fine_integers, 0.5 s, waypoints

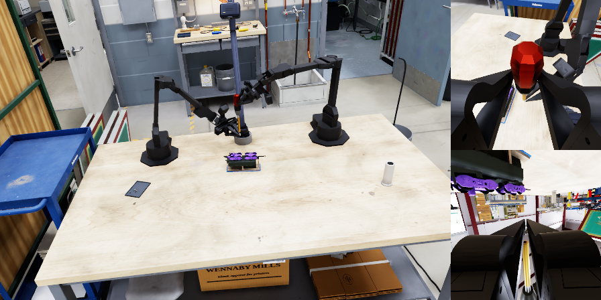R 165 -34 137, 76 62 -21, -63 77 0, 2. L 174 -23 317, 10 -82 -57, -99 -10 -2, 30. Camera 1719 -132 1003, -85 1 -52, 7 99 -9
16537,-3370,13715,-6100,16983,4904,192,17403,-2344,31696,17309,-15776,9319,3049

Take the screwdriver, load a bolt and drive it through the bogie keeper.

16612,-3459,13726,-6117,17020,4895,27,17218,-2131,31496,17300,-15904,9354,2058
